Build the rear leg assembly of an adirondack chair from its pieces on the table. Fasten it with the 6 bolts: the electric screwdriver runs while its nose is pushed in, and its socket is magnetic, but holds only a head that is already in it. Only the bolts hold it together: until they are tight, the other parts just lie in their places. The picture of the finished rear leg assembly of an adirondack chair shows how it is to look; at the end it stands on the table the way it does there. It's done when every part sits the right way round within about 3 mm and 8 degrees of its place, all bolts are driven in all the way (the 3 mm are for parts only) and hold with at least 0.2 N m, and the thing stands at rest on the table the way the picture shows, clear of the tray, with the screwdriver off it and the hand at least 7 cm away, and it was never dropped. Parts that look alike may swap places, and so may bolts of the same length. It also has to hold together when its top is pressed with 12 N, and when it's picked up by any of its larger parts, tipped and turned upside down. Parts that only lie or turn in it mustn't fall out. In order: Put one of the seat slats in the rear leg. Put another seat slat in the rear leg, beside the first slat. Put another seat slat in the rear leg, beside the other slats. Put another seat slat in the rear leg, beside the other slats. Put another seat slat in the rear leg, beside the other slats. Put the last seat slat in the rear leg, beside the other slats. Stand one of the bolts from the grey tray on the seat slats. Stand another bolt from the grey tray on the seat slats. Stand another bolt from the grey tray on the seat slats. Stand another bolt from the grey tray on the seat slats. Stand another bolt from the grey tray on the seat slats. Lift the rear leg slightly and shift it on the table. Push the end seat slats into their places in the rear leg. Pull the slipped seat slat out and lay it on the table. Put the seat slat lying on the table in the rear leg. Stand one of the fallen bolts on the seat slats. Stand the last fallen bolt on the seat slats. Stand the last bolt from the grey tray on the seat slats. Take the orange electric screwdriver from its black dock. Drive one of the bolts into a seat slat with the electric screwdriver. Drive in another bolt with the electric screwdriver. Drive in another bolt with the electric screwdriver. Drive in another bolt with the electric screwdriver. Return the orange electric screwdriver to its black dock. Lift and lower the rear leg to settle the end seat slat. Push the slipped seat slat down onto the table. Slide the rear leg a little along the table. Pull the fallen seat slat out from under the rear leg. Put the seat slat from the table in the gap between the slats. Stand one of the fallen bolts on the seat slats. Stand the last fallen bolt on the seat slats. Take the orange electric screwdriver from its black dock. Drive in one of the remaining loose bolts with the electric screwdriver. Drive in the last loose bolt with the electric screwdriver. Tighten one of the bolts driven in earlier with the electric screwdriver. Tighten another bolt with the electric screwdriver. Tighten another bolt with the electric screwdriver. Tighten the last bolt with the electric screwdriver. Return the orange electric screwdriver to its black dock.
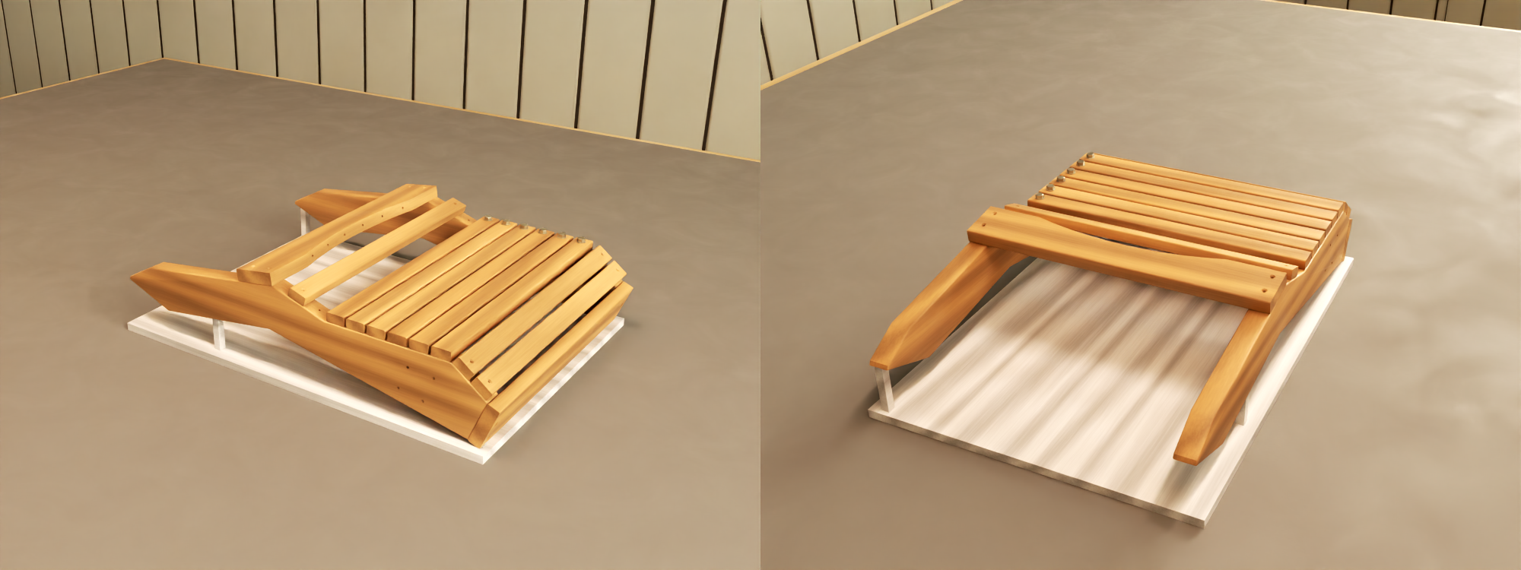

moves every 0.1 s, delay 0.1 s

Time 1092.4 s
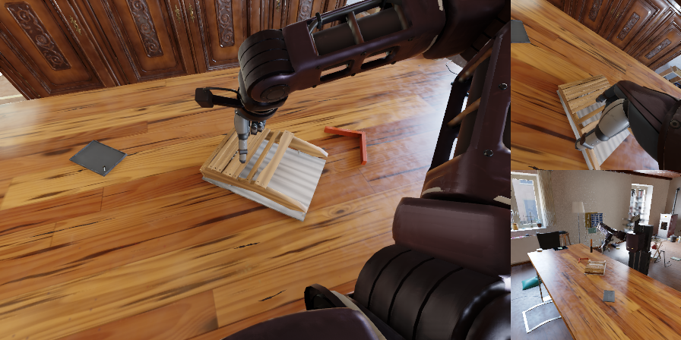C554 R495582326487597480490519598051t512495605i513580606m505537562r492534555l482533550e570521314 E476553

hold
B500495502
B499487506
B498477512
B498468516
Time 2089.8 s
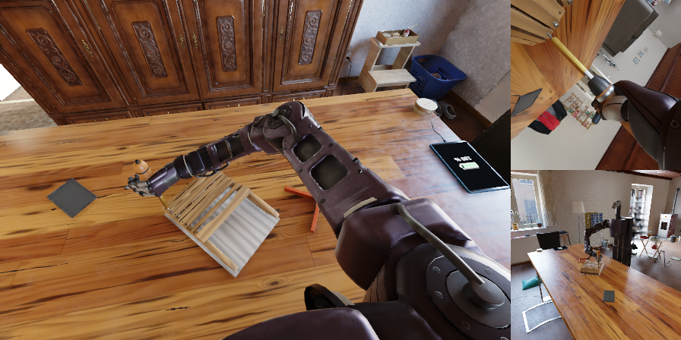C554 R425623334404508527475516405000t516559594i518563605m504535602r490551601l480578590e519571324 E476553

R499500498r500498500l502501500
Rr500500501
Rr500503501l502502499
Rt504520483i500490499m500494496r500504501l497500501
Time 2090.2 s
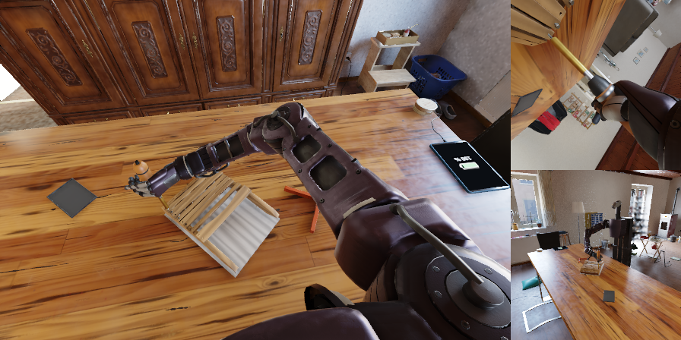C554 R424624334404508527475516405000t516559595i518563605m504535602r490550601l480577591e519572323 E476553

Rl497495502
Rt503519485i500491499m500496498r500499500l502501500
Rt502518485i499490498m500497499r500496499l505500499
Ri499489498
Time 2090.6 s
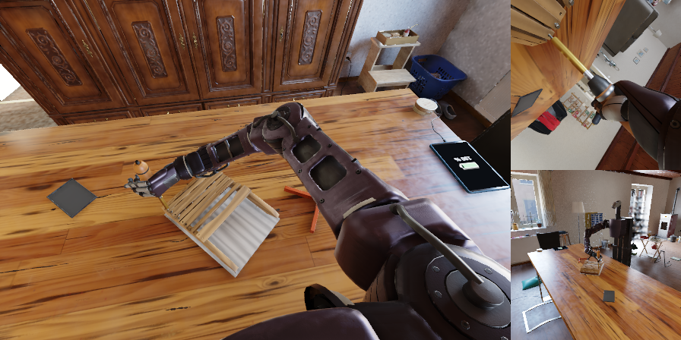C554 R424624334404508527475516405000t516559595i518563606m504534601r490552602l479575592e519572323 E476553

Ri499490499r499500500
Rr499503501l502503499
R500499498t502518486r499504501
Ri500489498r500502500
R500499498r500498499l503503499
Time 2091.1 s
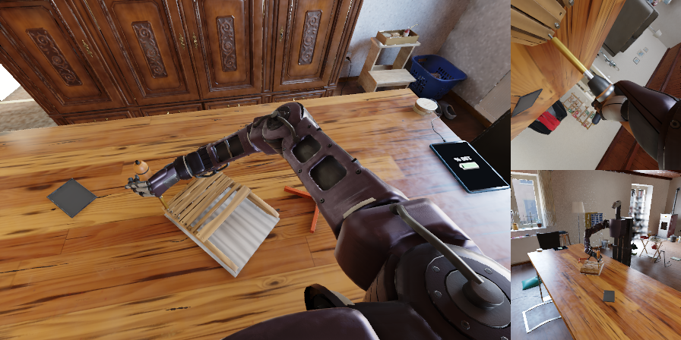C554 R424624334404508527475516405000t516559594i517563606m504535601r490552602l480575591e519572323 E476553

Ri500490498r500495498l503503499
R500500498i500491499
R500501499t503519485
R500501499t504520483m500495497r500499500l497500501
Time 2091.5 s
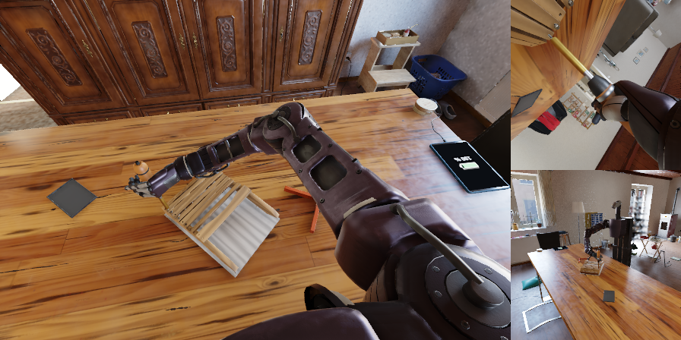C554 R425624334404508527475516405000t515559595i517562605m504535602r490549600l480577590e519572323 E476553

R500501499r500501501l497495502
R500501498l497500500
R500501498t502518485m500497498r500503501l505500499
R499501498i500489498
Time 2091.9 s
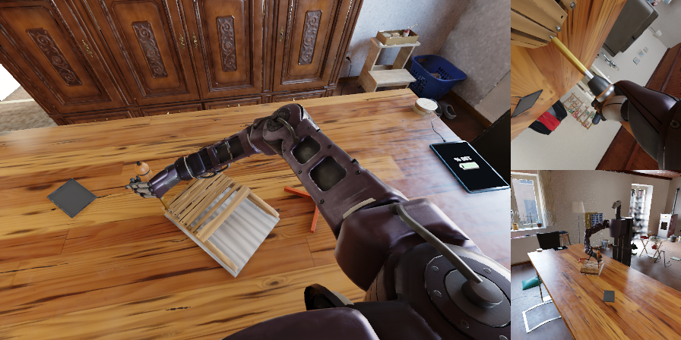C554 R425625334404508527475516405000t516559594i518563606m504534601r490550601l477574592e519573323 E476553

Rm500497499l505502499
Rt502518486r500499500l502503499
R500501499i499491499r500498499
Rm500496498r500497499l502503499
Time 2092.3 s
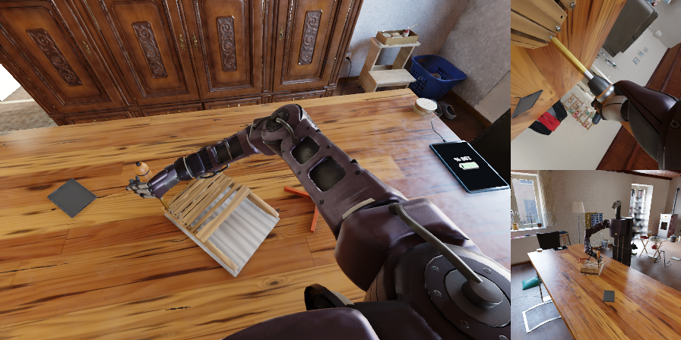C554 R424625334404509527475516405000t516559595i518562605m504535602r490551601l480576591e518573323 E476553

Rr499499500
Rr499499500l502502499
Rr499501500
Rr500502501
Ri500491499r500501500l502502499
R500501499r500499500
R500502499
Rm500497498l502502499
R500503499
Rr500501500
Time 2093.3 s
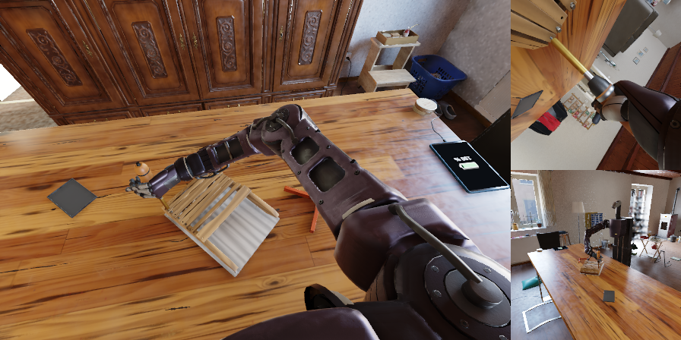C554 R424625334404509527475516405000t515559595i517563606m504535602r490550601l480578590e518573323 E476553

Rt503519485l502502499
Rm500497499
Rr500498499
R499502499r500497499l502502499
hold
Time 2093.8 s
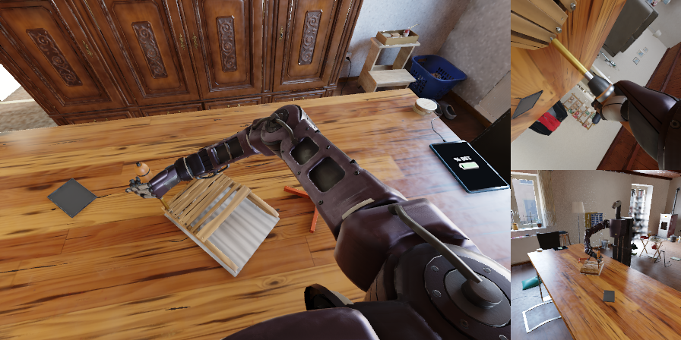C554 R424625334404509527475516405000t515559595i517563606m504535602r490551601l480580589e518573323 E476553

R500502498
Rr500501501
hold
R500501499i500492499r499502501
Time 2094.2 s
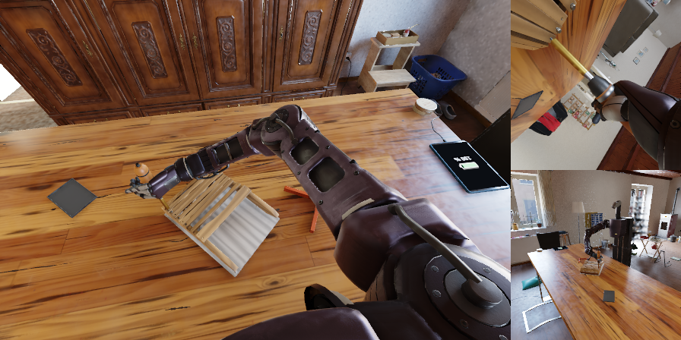C554 R424625334404509527475516405000t515559595i517563606m504535602r490549600l479581589e518573323 E476553

Rr499502501
R501501499l502501499
Rt504520483i500490499m500494496l497499501
Rr500501500
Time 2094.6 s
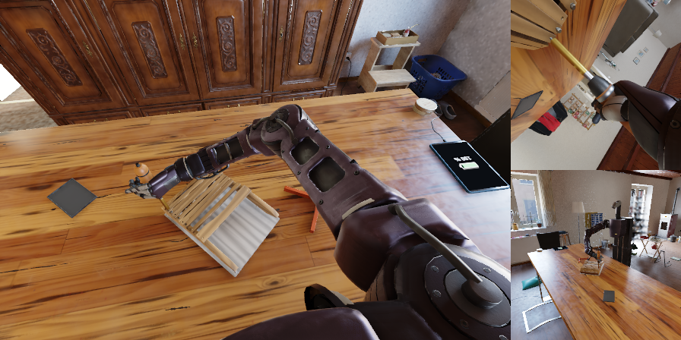C554 R424625334404509527475516405000t515559595i517563606m504535602r490551602l479581589e518573323 E476553

R500501500l498501500
Rt503519485m500497499l505501499
Rr500499499l506500499
R500502499r500498499l505500500
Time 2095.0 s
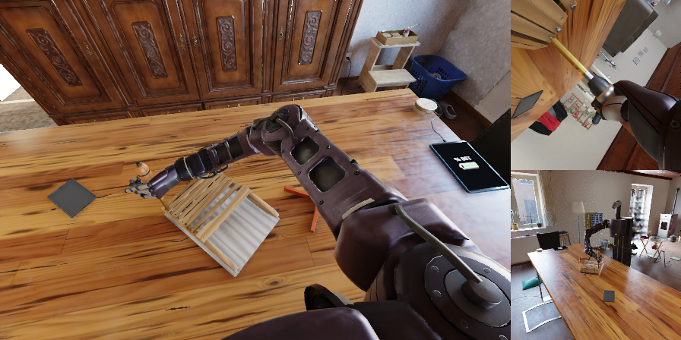C554 R425625334404509527475516405000t516559595i518563606m504534601r490552602l477582589e518573323 E476553

Rt504520482i500490498m500495496r500497499l497499501
Rr500497499l497500500
Rt503519484i500491499m500496498r500499500l502500500
Rm500498500r500502501l505500500
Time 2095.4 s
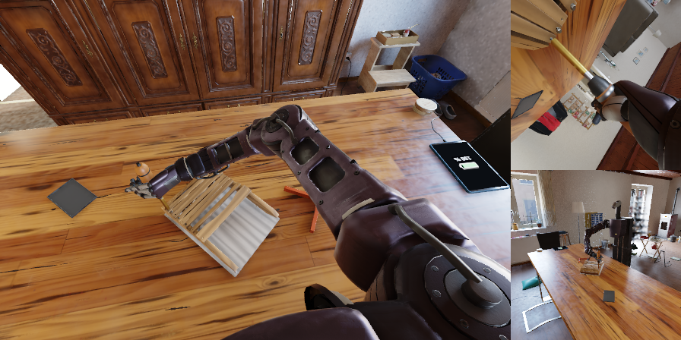C554 R424625334404509527475516405000t516560594i518563605m504534600r490549600l477580590e518573323 E476553

Rt502518486i499490499r500503501l505500500
Rl503501499
Rt504519483i500490498m500495496l497499501
R500502499t503519484m500496498r500499500l501500500
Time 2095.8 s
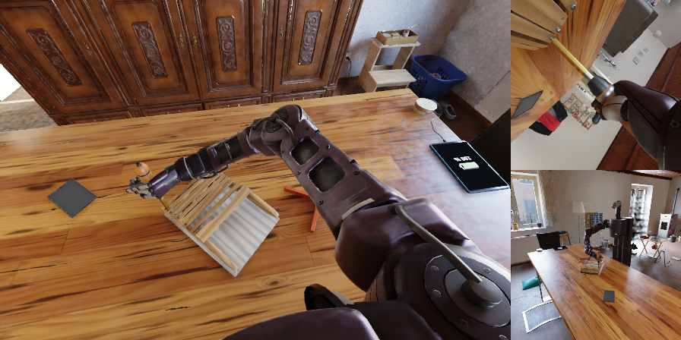C554 R424625334404509527475516405000t516559594i518563605m504534601r490551601l479579590e518573323 E476553

hold
R500503499t503518486l504500499
R500504500i499491499r499501500l503501499
Rt503518485l502502499
Rt504520483m500494496l497493503
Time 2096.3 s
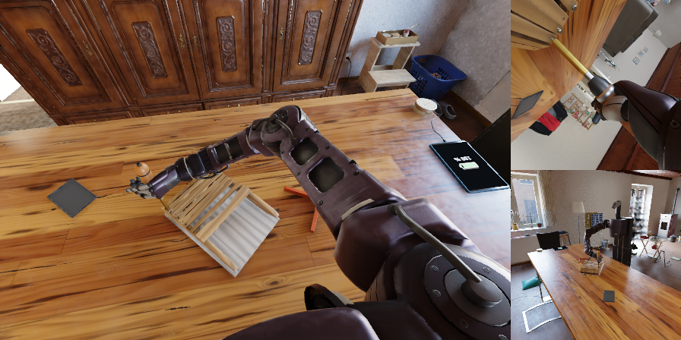C554 R424626334404509527475516405000t516559595i518563605m504535602r490551601l480579590e518573323 E476553

R501503499i500490499r500499500l497496502
Rt503518485m500496498l502501499
Rm500497499l505501499
Rr500501500l505501499
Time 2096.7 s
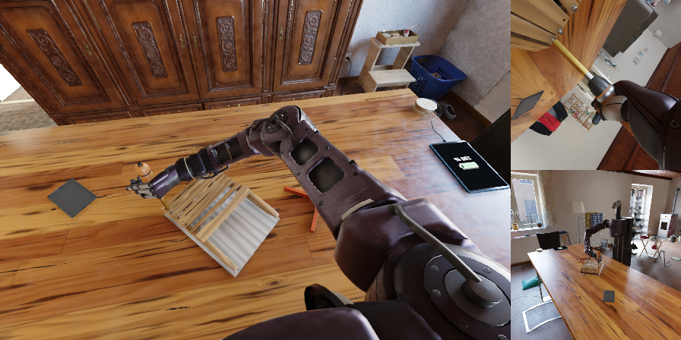C554 R425626334404509527475516404000t516559594i518563606m504534601r490551601l478576591e518573323 E476553

Rr500502500l503502499
hold
Rr500499500l502503499
Rt502518486r500496499l502502499
